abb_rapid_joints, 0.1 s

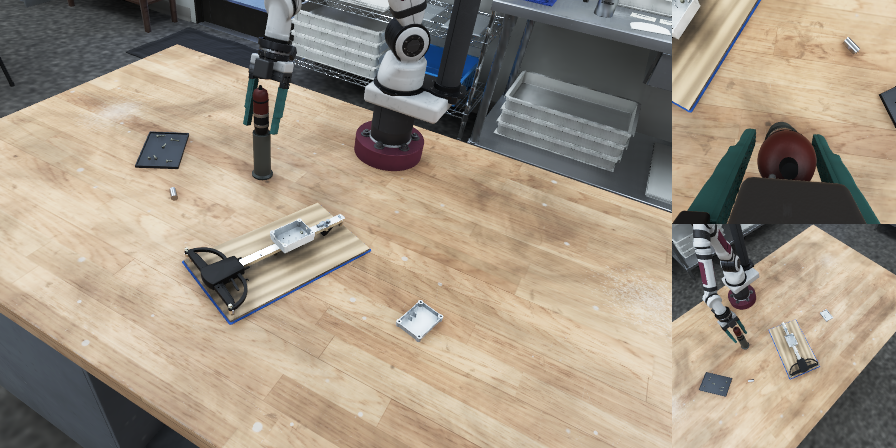R joints 49 12 135 33 29 -95, 263 -197 891, 35 2 -93, 5 -100 0, 56. Camera 1030 378 1448, -68 -33 -66, -50 86 8
MoveAbsJ [48.8,12.0,135.2,33.5,29.4,-95.2], vmax, fine, tool0;
g_MoveTo 56.0;

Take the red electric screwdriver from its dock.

MoveAbsJ [48.3,12.5,134.8,34.3,28.9,-95.4], vmax, fine, tool0;
